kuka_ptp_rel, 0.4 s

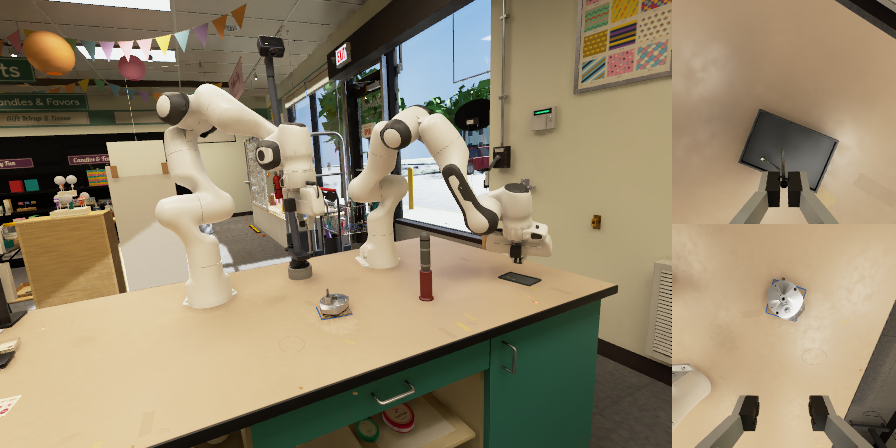R joints 15 -20 25 145 12 53 -66, 386 -79 1050, -1 4 -100, 99 12 0, 42. L joints 16 34 -43 130 8 28 92, 503 653 833, -18 28 -94, 85 52 0, 6. Camera 1318 -375 1227, -91 38 -18, 40 91 -7

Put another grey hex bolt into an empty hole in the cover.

L: PTP_REL {A1 6.63, A2 -11.31, A3 -4.20, A4 -0.47, A5 -4.61, A6 12.07, A7 -0.69}
L: GRIP(0.1)
